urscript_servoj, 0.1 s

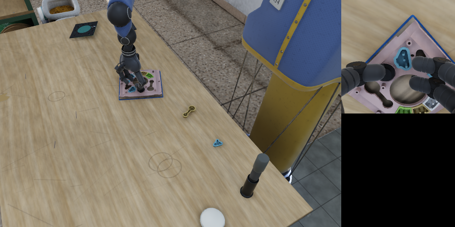R joints 90 60 -113 119 -69 -12 -144, 596 -367 823, 0 0 -100, 35 -94 0, 34, tips 0 -29 159, 15 27 161, -15 27 160. Torso joints 752. Base. Camera 877 565 1696, -31 -59 -75, -89 45 1
servoj([1.5639, 1.0393, -1.9800, 2.0691, -1.2020, -0.2061, -2.5103])
rq_move(198)
set_thumb([0.000, -0.029, 0.159])
set_index([0.015, 0.027, 0.161])
set_middle([-0.015, 0.027, 0.160])
set_torso([0.752])
set_base([0.000, 0.000, 0.0000])

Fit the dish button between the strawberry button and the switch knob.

servoj([1.5840, 1.0105, -1.9804, 2.1258, -1.2228, -0.2073, -2.4647])
set_index([0.015, 0.028, 0.161])
set_middle([-0.015, 0.028, 0.160])
set_torso([0.746])
